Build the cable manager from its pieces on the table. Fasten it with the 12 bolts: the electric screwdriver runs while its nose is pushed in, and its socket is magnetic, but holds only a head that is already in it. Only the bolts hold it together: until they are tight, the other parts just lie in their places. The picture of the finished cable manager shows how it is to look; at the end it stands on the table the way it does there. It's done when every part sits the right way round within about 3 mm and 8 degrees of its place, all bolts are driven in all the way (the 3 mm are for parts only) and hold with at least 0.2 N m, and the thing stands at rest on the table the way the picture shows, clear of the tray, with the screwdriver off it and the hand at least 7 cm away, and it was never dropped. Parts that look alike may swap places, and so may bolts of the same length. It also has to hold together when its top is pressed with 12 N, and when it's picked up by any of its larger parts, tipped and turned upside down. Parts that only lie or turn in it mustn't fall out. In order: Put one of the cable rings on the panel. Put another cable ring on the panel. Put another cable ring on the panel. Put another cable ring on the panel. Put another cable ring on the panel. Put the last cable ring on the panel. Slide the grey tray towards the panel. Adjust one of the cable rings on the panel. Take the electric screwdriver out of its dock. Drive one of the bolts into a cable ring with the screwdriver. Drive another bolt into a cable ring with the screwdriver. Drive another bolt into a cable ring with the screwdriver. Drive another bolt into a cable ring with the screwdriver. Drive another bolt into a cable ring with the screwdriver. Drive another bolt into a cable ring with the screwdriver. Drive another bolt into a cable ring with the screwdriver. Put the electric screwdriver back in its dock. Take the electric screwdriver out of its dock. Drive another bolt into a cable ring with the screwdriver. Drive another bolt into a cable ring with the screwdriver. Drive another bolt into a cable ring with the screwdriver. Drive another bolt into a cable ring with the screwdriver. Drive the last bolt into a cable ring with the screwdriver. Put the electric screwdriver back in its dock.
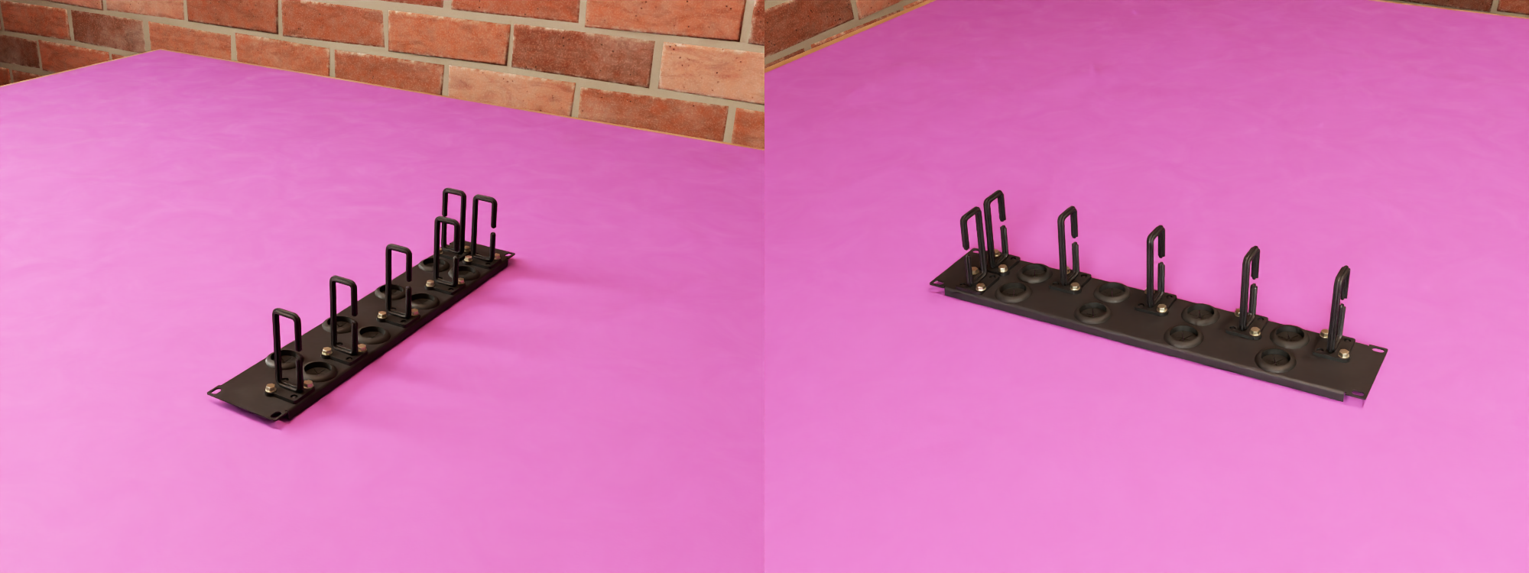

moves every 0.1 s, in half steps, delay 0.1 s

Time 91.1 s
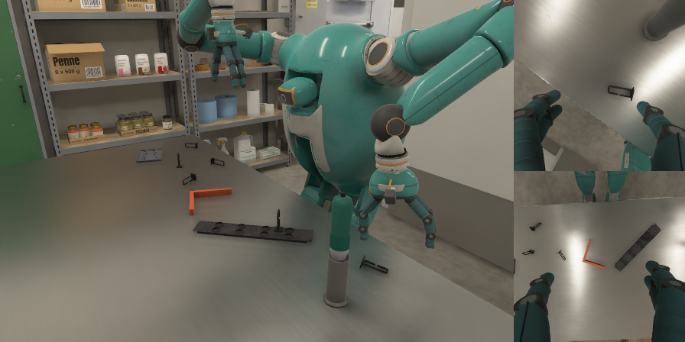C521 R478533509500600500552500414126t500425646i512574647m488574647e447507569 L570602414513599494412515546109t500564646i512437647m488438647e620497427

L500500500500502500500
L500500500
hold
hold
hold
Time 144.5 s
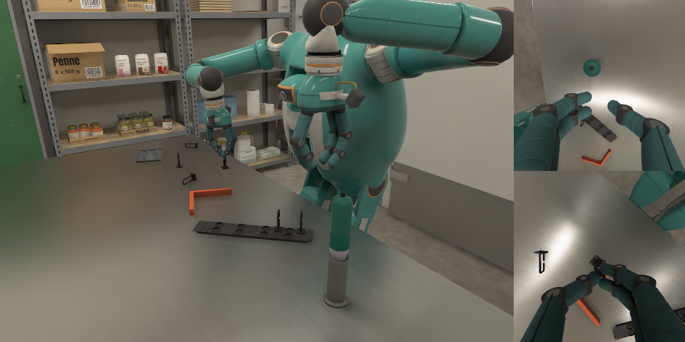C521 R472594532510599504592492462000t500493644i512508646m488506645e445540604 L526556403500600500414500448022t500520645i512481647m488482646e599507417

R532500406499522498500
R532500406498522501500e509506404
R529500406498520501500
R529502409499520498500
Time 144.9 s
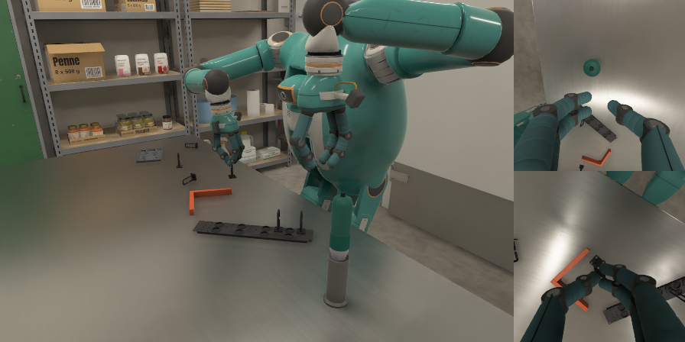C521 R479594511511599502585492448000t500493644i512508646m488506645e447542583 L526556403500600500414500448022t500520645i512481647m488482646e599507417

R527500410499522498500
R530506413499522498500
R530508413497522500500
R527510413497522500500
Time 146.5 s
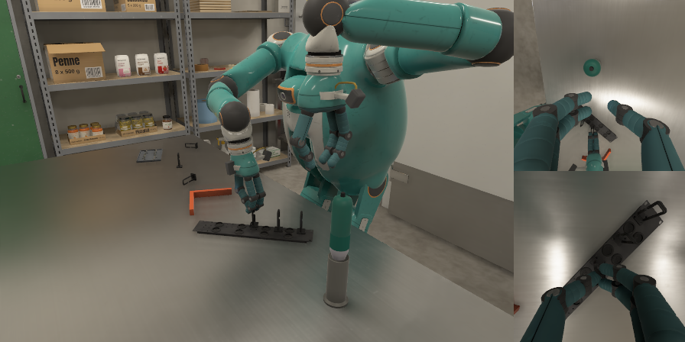C521 R494608463514599497558490419000t500493644i512508646m488506645e473547539 L526556403500600500414500448022t500520645i512481647m488482646e599507417

hold
hold
hold
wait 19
R500504500501502502500
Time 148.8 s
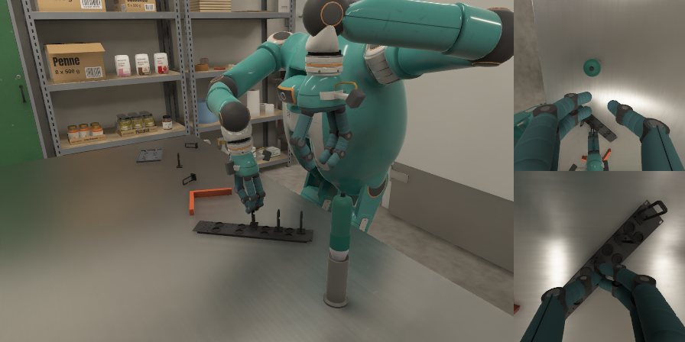C521 R494608463514599497558490419000t500493644i512508646m488506645e473547539 L526556403500600500414500448022t500520645i512481647m488482646e599507417

R500506500
R502508499501502502500
R500508497
R502506499500500503500
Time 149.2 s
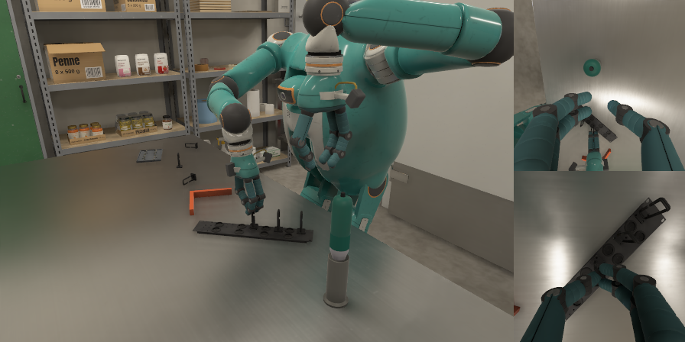C521 R494609463512599498557491418000t500493644i512508646m488506645e474547538 L526556403500600500414500448022t500520645i512481647m488482646e599507417

R500504500
R500504500
R498504501
Rt500501500
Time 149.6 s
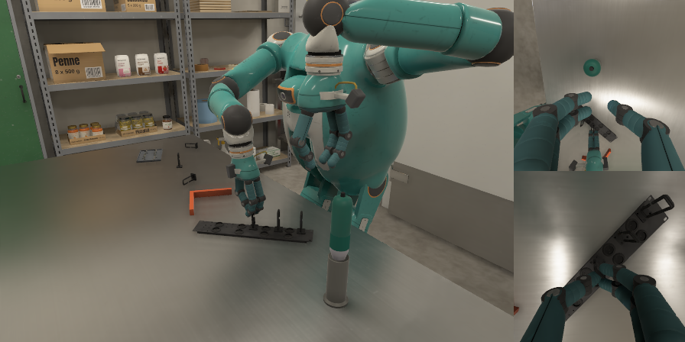C521 R494610463511599497557491418000t500494644i512508646m488506645e474547538 L526556403500600500414500448022t500520645i512481647m488482646e599507417

hold
Rt500501500
hold
Rt500502500
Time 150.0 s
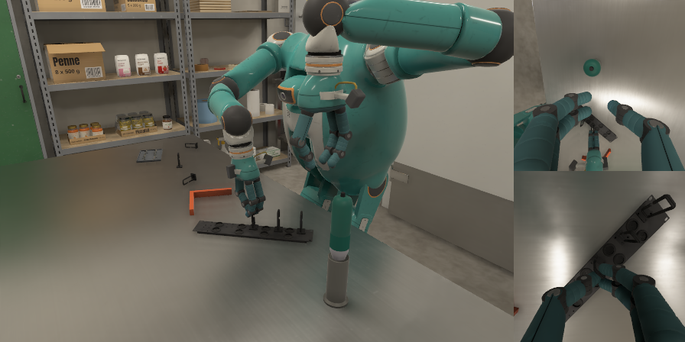C521 R494610463511599497557491418000t500494644i512507645m488506646e474548538 L526556403500600500414500448022t500520645i512481647m488482646e599507417

hold
Ri500498500
Ri500497499m500499499
hold
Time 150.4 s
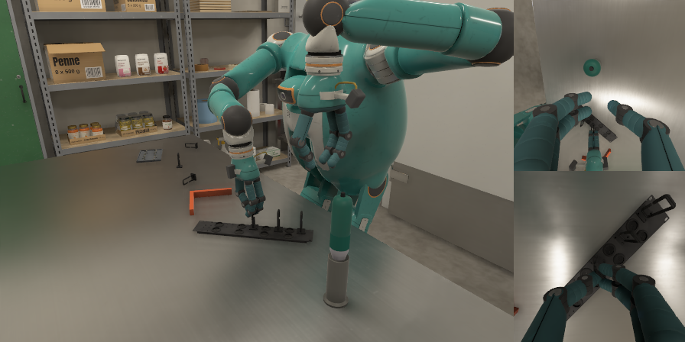C521 R494610463511599497557491418000t500495644i512507646m488506646e474548538 L526556403500600500414500448022t500520645i512481647m488482646e599507417

Rt500502499i500497499
Rm500499500
hold
hold
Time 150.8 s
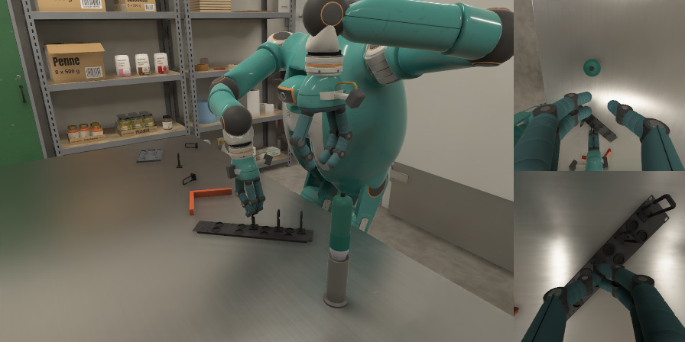C521 R494610463511599497557491418000t500495644i512506645m488506645e474548538 L526556403500600500414500448022t500520645i512481647m488482646e599507417

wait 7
Ri500499500
hold
hold
Ri500498499
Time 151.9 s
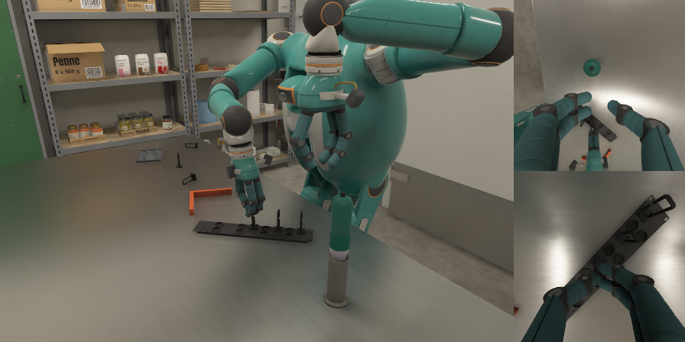C521 R494610463511599497557491418000t500495644i512506646m488506645e474548538 L526556403500600500414500448022t500520645i512481647m488482646e599507417

hold
hold
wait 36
Rt500501500i500499500
Rt500501500i500499500m500499500
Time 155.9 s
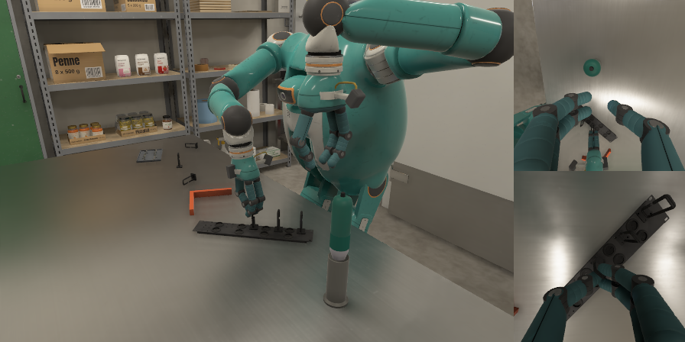C521 R494610463511599497557491418000t500495644i512506646m488506645e474548538 L526556403500600500414500448022t500520645i512481647m488482646e599507417

Rt500498500i500502500m500502500
hold
hold
Rt500499500
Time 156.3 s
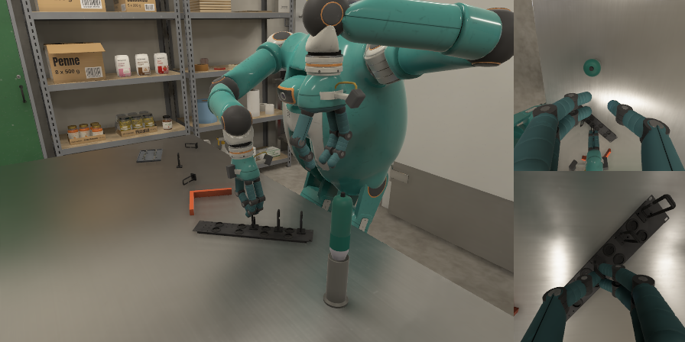C521 R494610463511599497557491418000t500494644i512507646m488507645e474548538 L526556403500600500414500448022t500520645i512481647m488482646e599507417

Rt500495500i500504500m500504500
R501500502t500494501i500504501m500504501
Ri500504501m500504501
Rt500497501m500503501
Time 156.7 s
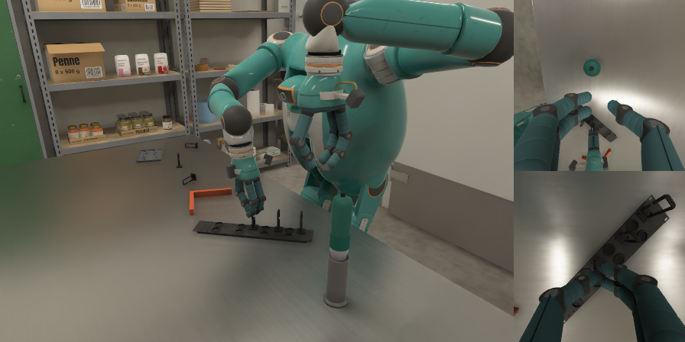C521 R494610463511599497557491418003t500490644i512510646m488510646e474548538 L526556403500600500414500448022t500520645i512481647m488482646e599507417

Rt500494500i500505500m500506500
R499498498t500495500i500505500m500505500
R497492500t500493500i500507500m500507500
R498480501
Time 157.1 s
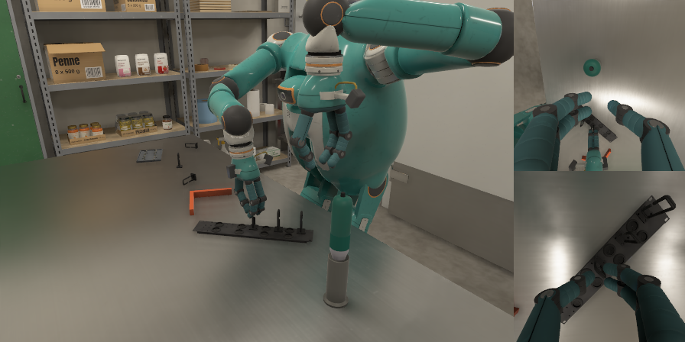C521 R494610463511599497557491418014t500484645i512514646m488515646e474548538 L526556403500600500414500448022t500520645i512481647m488482646e599507417

R493470511500502500500t500492500i500508500m500508500
R483460524500506500500t500486500i500515500m500514500e468480521
R470460543501512502500t500493500i500508500m500507500
R459464560501516502500t500488500i500512500m500512500
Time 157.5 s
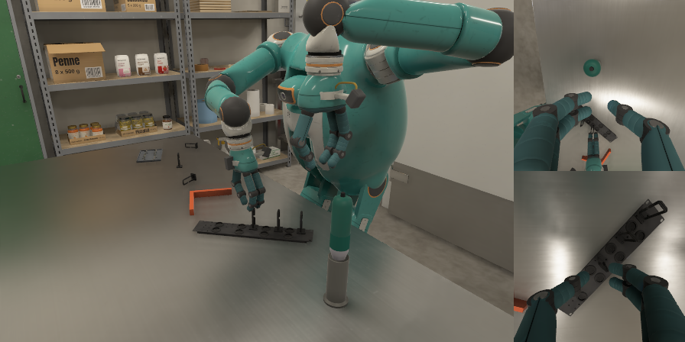C521 R491603467511599497555491417037t500472645i512526647m488526646e468544543 L527555403500600500414500448022t500520645i512481647m488482646e600507417

R450476572501520502500t500495500i500505500m500505500
R444480577501522502500t500488500i500512500m500513500
R443486578501526502500t500483500i500518500m500518500
R443486578501528502500t500476500i500524500m500524500
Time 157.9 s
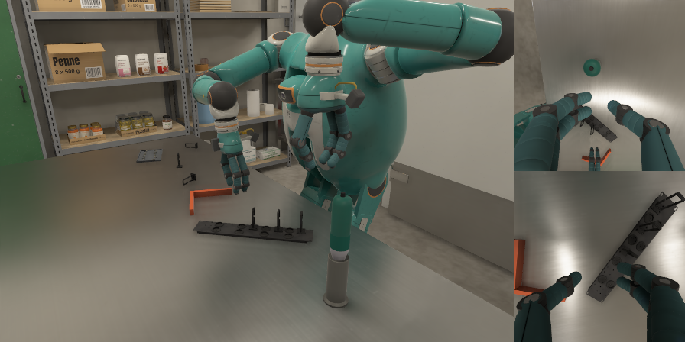C521 R482598480509600496543492410052t500464645i512534647m488534646e458544555 L526556403500600500414500448022t500520645i512481647m488482646e599507417

R441490577501532502500t500477500i500523500m500523500
R439496576501538504500t500485500
R439506574501544504500
R439514568500550503500e480504579
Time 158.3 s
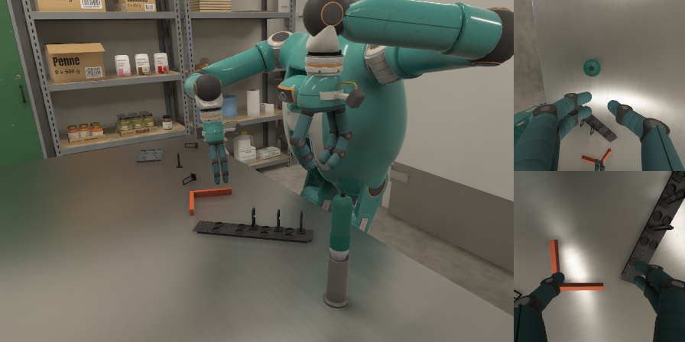C521 R469596497505600494521493402104t500439646i512560647m488560647e450545573 L526556403500600500414500448022t500520645i512481647m488482646e600507417

R441522564498552504500t500498500
R443526560497550505500t500499500 L500500500
R443524563495548504500
R439518568497544503500
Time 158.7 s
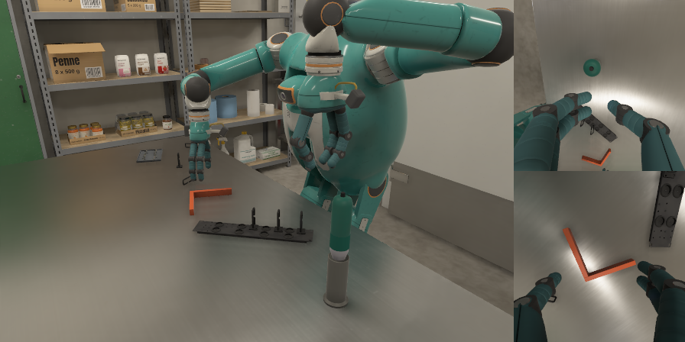C521 R456600511499600491483491402110t500436646i512562647m488562647e447547590 L526556403500600500414500448022t500520645i512481647m488482646e599507417

R438510572497536503500
R437504575497530503500
R442498571497524503500
R447492564498520501500
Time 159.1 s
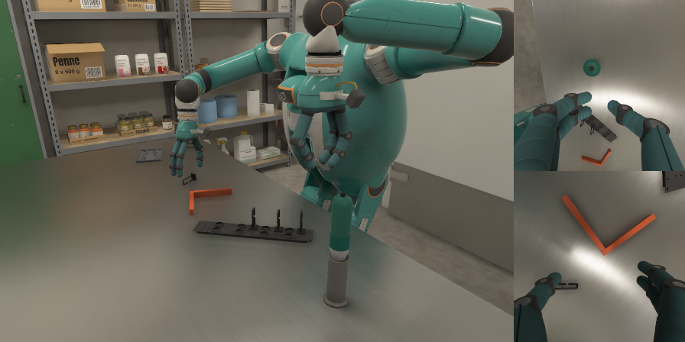C521 R443603526495599489457488411109t500436646i512562647m488562647e447547607 L526556403500600500414500448022t500520645i512481647m488482646e600507417

R457490551498514501500
R472492536498508501500
R485494520
R494498508
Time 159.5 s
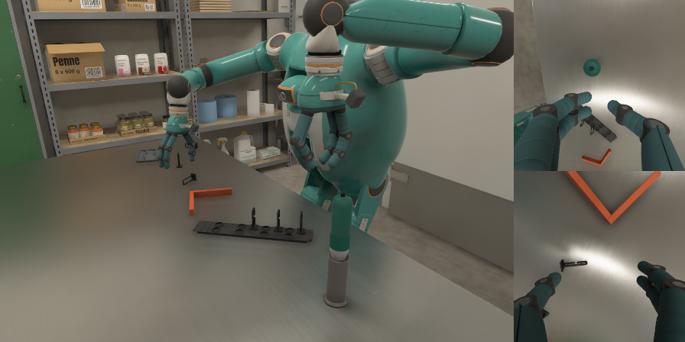C521 R434601537493599488447486416109t500436646i512562647m488562647e448544618 L526556403500600500414500448022t500520645i512481647m488482646e599507417

hold
hold
hold
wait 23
R500506500
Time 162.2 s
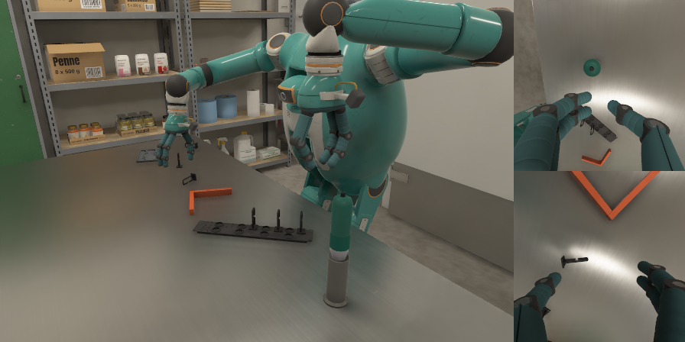C521 R433601538493599488447486416109t500436646i512562647m488562647e448544619 L526556403500600500414500448022t500520645i512481647m488482646e599507417

R501512502
R503526500
R503536500500502500500
R501542502
